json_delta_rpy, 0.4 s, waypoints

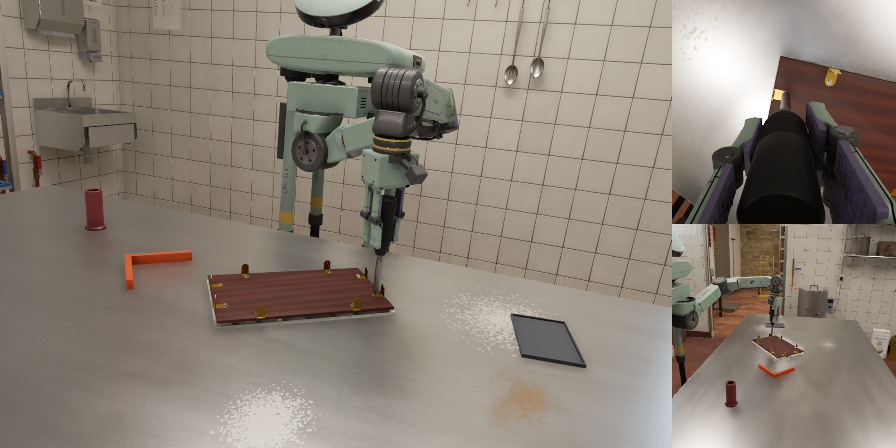R 671 307 142, -7 -1 -100, 76 -64 -5, 34. Base. Camera 1494 492 403, -91 -30 -29, -34 94 8

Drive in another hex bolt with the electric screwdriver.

{"arm": {"position": {"x": 4.6, "y": 1.4, "z": -0.9}, "rotation": {"roll": -1.0, "pitch": 1.8, "yaw": -2.5}, "grip": 0.00}}
